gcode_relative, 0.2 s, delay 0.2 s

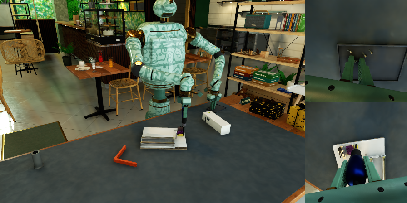R 521 -153 931, 1 0 -100, 87 -48 1, 35. L 303 322 776, 0 0 -100, 6 100 0, 12. Base. Camera 1427 -906 1505, -79 47 -39, 51 86 0

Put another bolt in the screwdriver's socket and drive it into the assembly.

T1 G91 G1 X0.3 Y0.1 Z-0.7 A0.0 B0.0 C0.0 S24.3
T2 G91 G1 X0.7 Y0.6 Z4.3 A0.0 B0.0 C-4.3 S6.5
